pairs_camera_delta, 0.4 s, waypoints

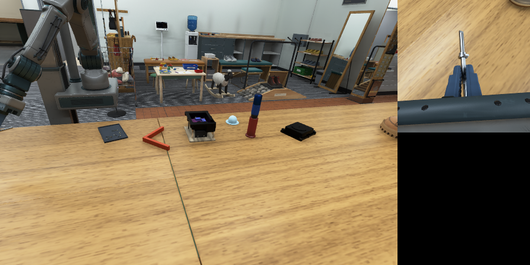R -656 -5 644, -35 92 -18, -89 -26 38, 7. Base. Camera 458, 6 -88 -47

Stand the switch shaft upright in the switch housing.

position x=+1 y=-12 z=-7 grip=-7
